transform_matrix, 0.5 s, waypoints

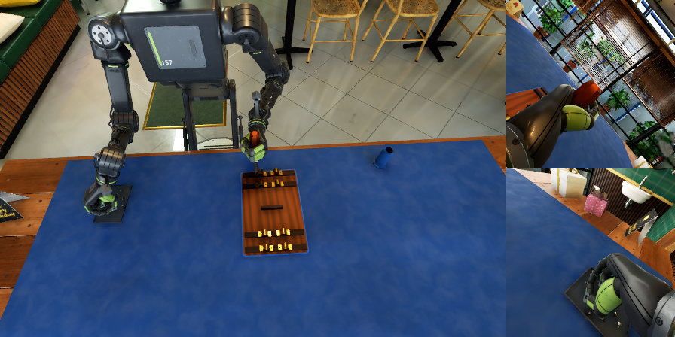R 507 -280 24, 25 8 -97, 28 -96 0, 0, tips 18 39 106, 20 51 108, 6 45 64, -10 42 57, -22 42 52. L 417 186 196, 68 -73 4, -72 -68 -11, 0, tips 35 -64 102, 20 -37 69, 5 -36 68, -9 -32 64, -21 -30 62. Base. Camera 860 225 824, -53 0 -85, 4 100 -2
right matrix: 0.926 0.283 0.249 0.507 0.273 -0.959 0.075 -0.280 0.261 -0.001 -0.965 0.024; gripper: 0.000; thumb: 0.018 0.039 0.106; index: 0.020 0.051 0.108; middle: 0.006 0.045 0.064; ring: -0.010 0.042 0.057; little: -0.022 0.042 0.052
left matrix: -0.104 -0.721 0.685 0.417 -0.045 -0.684 -0.728 0.186 0.994 -0.107 0.038 0.196; gripper: 0.000; thumb: 0.035 -0.064 0.102; index: 0.020 -0.037 0.069; middle: 0.005 -0.036 0.068; ring: -0.009 -0.032 0.064; little: -0.021 -0.030 0.062
base: 0.000 0.000 0.000

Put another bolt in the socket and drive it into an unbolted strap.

right matrix: 0.623 0.746 0.235 0.509 0.692 -0.666 0.280 -0.215 0.365 -0.012 -0.931 0.051; thumb: 0.018 0.042 0.104; index: 0.020 0.047 0.106; ring: -0.010 0.043 0.057; little: -0.021 0.042 0.052
left matrix: -0.099 -0.728 0.678 0.484 -0.048 -0.677 -0.734 0.175 0.994 -0.105 0.032 0.261; thumb: 0.035 -0.066 0.102; index: 0.021 -0.047 0.058; middle: 0.005 -0.046 0.058; ring: -0.011 -0.044 0.053; little: -0.023 -0.040 0.047
